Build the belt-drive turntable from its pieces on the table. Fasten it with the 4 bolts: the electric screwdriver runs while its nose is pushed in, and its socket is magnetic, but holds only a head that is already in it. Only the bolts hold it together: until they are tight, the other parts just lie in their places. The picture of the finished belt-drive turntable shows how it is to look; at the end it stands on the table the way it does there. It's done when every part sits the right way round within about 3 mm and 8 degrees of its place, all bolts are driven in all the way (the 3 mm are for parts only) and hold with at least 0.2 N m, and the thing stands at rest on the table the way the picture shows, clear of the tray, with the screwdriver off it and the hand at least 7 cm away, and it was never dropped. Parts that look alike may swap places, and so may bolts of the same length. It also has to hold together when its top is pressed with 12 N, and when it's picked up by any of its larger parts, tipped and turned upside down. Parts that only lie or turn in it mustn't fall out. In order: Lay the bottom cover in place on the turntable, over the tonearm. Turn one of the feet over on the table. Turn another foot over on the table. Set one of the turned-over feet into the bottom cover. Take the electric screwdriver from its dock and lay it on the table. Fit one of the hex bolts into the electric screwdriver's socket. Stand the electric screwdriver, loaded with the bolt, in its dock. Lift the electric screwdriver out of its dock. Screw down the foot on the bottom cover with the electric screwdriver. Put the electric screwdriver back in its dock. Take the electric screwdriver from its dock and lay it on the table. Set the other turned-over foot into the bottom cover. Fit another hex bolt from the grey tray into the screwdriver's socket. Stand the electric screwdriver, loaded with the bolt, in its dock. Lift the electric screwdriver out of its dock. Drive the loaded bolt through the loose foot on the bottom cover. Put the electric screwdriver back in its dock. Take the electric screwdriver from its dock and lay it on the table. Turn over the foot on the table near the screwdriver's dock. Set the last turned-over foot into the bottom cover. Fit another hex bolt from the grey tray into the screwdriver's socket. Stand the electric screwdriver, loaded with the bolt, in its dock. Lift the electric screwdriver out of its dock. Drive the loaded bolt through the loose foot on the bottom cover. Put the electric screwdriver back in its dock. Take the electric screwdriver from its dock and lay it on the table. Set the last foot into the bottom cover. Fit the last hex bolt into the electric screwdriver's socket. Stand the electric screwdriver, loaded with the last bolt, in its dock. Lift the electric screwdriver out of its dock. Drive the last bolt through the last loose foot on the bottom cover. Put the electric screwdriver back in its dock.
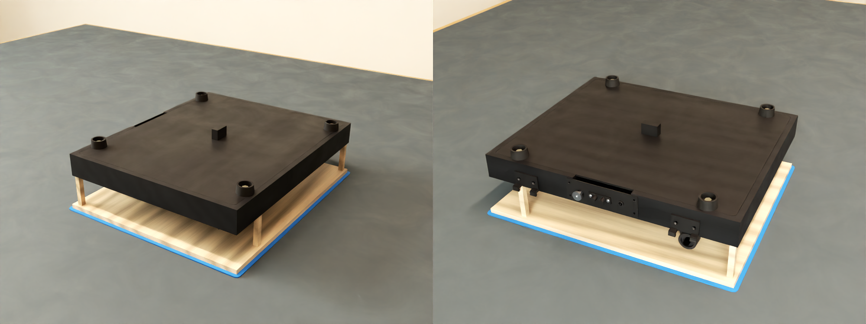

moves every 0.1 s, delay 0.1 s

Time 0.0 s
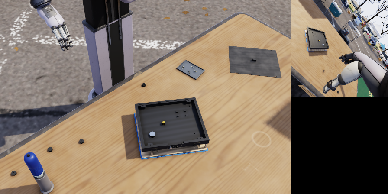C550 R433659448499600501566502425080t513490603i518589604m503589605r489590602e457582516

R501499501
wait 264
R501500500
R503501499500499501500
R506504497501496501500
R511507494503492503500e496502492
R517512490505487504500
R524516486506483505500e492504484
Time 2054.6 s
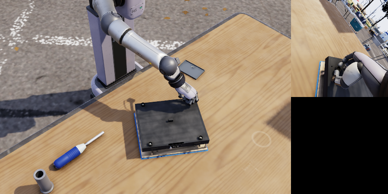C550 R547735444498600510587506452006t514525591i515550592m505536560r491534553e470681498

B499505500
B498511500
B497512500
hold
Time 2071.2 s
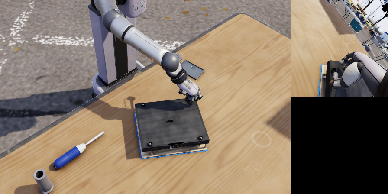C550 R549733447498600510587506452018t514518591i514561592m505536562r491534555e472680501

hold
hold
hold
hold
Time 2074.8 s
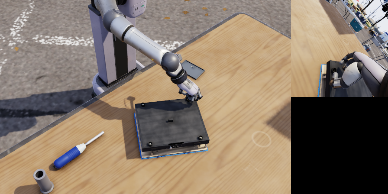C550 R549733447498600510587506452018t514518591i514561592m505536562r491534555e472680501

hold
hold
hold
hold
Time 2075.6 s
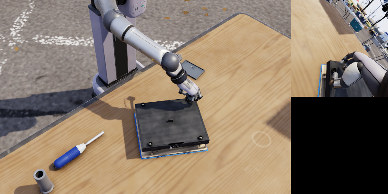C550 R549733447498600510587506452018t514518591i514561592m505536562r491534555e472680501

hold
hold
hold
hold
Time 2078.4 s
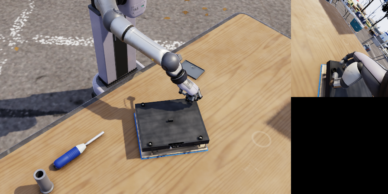C550 R549733446498600510587506452018t514518591i514561592m505536562r491534555e472680501

R500483502
R499480502
R499480502
R499484501
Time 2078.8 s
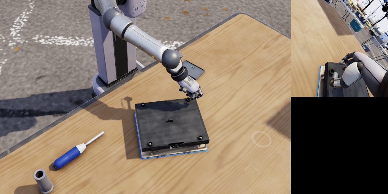C550 R549728447498600510587506452018t514518591i514561592m505536562r491534555e472678502

hold
hold
hold
hold
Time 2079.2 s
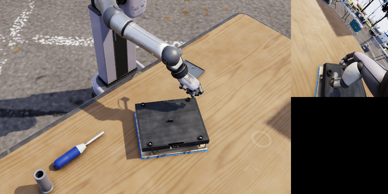C550 R549726447498600510587506452018t514518591i514561592m505536562r491534555e472677502

hold
hold
hold
hold
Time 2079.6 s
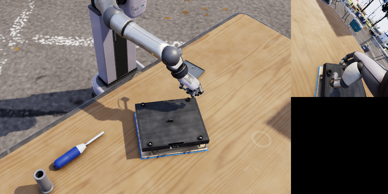C550 R549726447498600510587506452018t514518591i514561592m505536562r491534555e472677502

hold
hold
hold
Re497508497
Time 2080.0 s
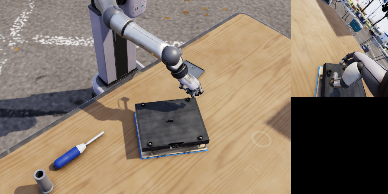C550 R549726447498600510587506452018t514518591i514561592m505536562r491534555e472677502

Re495513496
Re494518494
Re495518495
R500498501e496519495
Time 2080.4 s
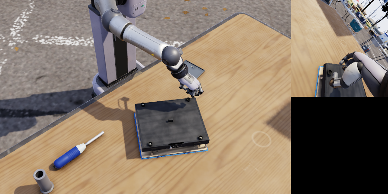C550 R549726447498600510587506452018t514518591i514561592m505536562r491534555e471681501

Re497519496
hold
hold
hold
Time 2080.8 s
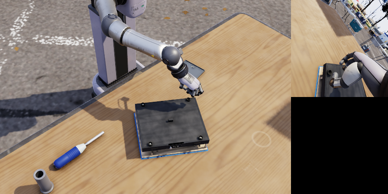C550 R549726447499600510587506452018t514518591i514561592m505536562r491534555e470686500

hold
hold
hold
hold
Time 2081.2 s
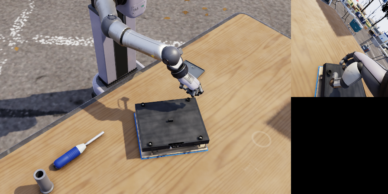C550 R549726447499600510587506452018t514518591i514561592m505536562r491534555e470686500

hold
hold
hold
hold
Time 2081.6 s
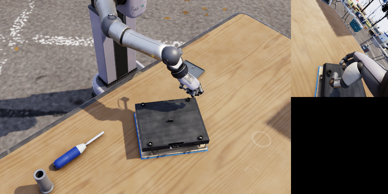C550 R549726447499600510587506452018t514518591i514561592m505536562r491534555e470686500

R500497501
R500490501
R500481501e500485500
R500475502e499477499
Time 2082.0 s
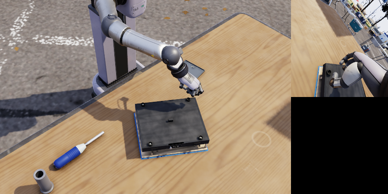C550 R549724447498600510587506452018t514518591i514561592m505536562r491534555e470685500

R500474501e499474499
R500481501
R500489501
hold
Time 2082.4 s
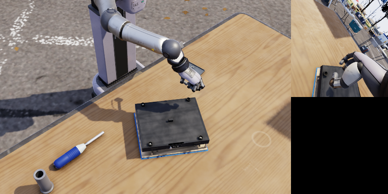C550 R549717447499600510587506452018t514518591i514561592m505536562r491534555e470678500

hold
hold
hold
hold
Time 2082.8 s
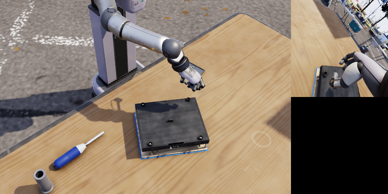C550 R549717447499600510587506452018t514518591i514561592m505536562r491534555e470678500

hold
hold
hold
hold
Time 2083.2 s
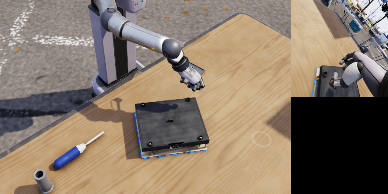C550 R549717447499600510587506452018t514518591i514561592m505536562r491534555e470678500

B500501500
B502508500
B504520500
B507533500
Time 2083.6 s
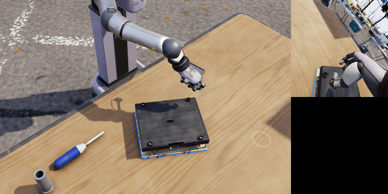C550 R551717448499600510587506452018t514518591i514561592m505536562r491534555e473678501

B510545500
B512555500
B514562500
B514564501
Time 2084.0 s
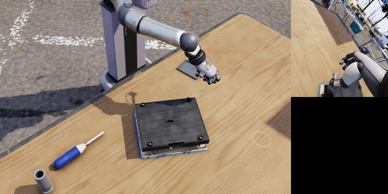C550 R571717459499600510587506452018t514518591i514561592m505536562r491534555e492678512

B514564501
B513561500
B512554500
B510544500
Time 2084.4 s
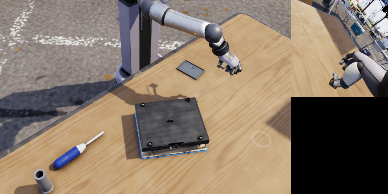C550 R593717471498600510587506452018t514518591i514561592m505536562r491534555e515678524

B507533500
B504520500
hold
hold
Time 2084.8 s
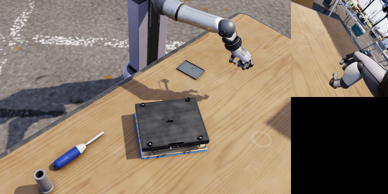C550 R602717476498600509587506452018t514518591i514561592m505536562r491534555e523678529

hold
hold
hold
hold
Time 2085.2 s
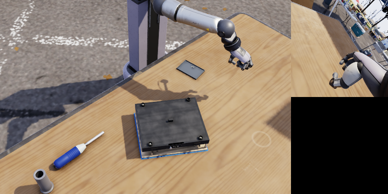C550 R602717476498600510587506452018t514518591i514561592m505536562r491534555e523678528

hold
hold
hold
hold
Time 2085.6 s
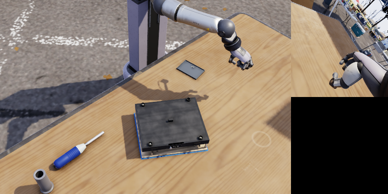C550 R601717475498600510587506452018t514518591i514561592m505536562r491534555e523678529

hold
hold
hold
hold
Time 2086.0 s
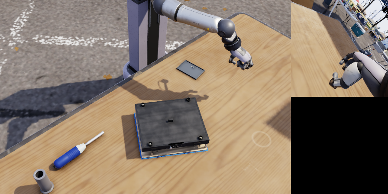C550 R601717475498600510587506452018t514518591i514561592m505536562r491534555e523678529

hold
hold
hold
hold
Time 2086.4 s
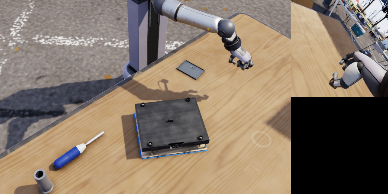C550 R601717475498600510587506452018t514518591i514561592m505536562r491534555e523678529

R498499503500501500500t500505500i501495500
R493500506500504499500
R485501511501508498500i501494500
R476503518502512497500t500502500i500495500
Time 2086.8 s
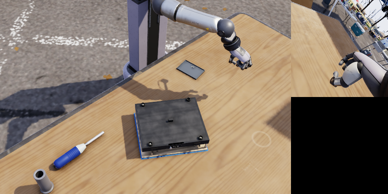C550 R600717476499600510586506449012t514522591i515556592m505536562r491534555e519678528

R468505526503516496500i500495500
R461508534504520495500t500502500
R456509538504523494500t500503500e431500507
R453510541505524494500t500504500
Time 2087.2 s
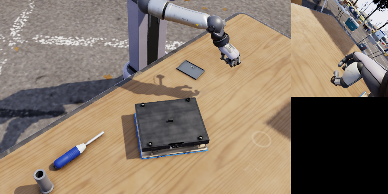C550 R589719484506599512575504434007t514524591i515552592m505536562r491534555e501676528

R452509541505525494500t500501499i500498499
R452508541505525494500t501506497i502493496m500500498r500500498
R452510542505526494500t501510495i502489494m500500497
R452515542505526494500t500500501i499502501m500500501r500500501
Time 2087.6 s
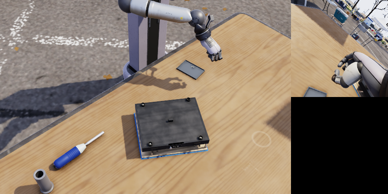C550 R575722496516598514555503417000t515531588i516545588m505537561r491534554e482678533

R456526540505524494500m500500502
R461540535504520495500r500500501
R470549528503515496500
R479552520503511498500i500501500
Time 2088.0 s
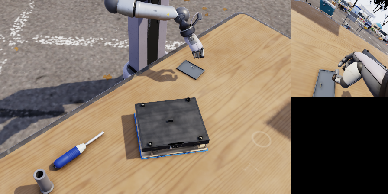C550 R562732507525596513535503406003t514528591i515551592m505537562r491534555e469685540

R486546514502507498500
R491537510
R494525507501503500500
R497514504
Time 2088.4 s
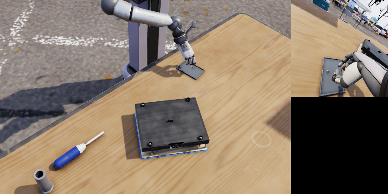C550 R558745510527595513529505404004t514527591i515551592m505537562r491534555e466688542

R499506502500501500500
hold
hold
hold
